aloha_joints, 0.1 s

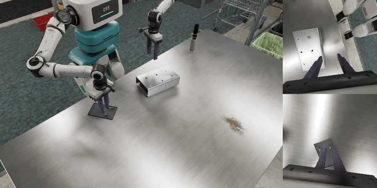R joints 52 60 -58 102 -108 92 -143, 443 -336 819, 0 0 -100, -1 -100 0, 25. L joints 94 38 -95 114 92 -86 -33, 400 131 913, 1 0 -100, -95 32 -1, 64. Torso joints 347. Base. Camera 1125 -832 1745, -46 54 -70, 76 65 1
[1.644, 0.667, -1.654, 1.992, 1.606, -1.509, -0.574, 0.50, 0.903, 1.043, -1.009, 1.783, -1.887, 1.600, -2.488, 0.19, 0.347, 0.000, 0.000, 0.000]

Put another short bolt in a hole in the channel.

[1.644, 0.666, -1.654, 1.992, 1.606, -1.509, -0.574, 0.50, 0.897, 1.045, -1.011, 1.782, -1.890, 1.592, -2.490, 0.19, 0.347, 0.000, 0.000, 0.000]
